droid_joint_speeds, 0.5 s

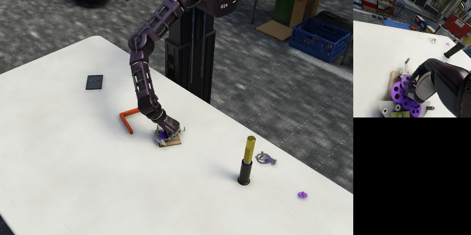R joints -20 53 8 66 100 -61 -78, 265 -455 28, -17 9 -98, 80 59 -9, 0, tips 15 30 91, 16 46 92, 5 37 57, -9 35 51, -18 34 46. Torso joints 771. Base. Camera 1164 -1214 1164, -56 49 -66, 66 75 1

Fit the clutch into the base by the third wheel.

[-0.02, -0.02, 0.05, -0.04, 0.05, -0.02, -0.09, 1.00, 0.000, 0.000, 0.000, 0.000, 0.000, 0.000, 0.000, 0.000, 0.000, 0.000, 0.000, 0.000, 0.000, 0.000, 0.000, 0.000, 0.000, 0.000, 0.000]
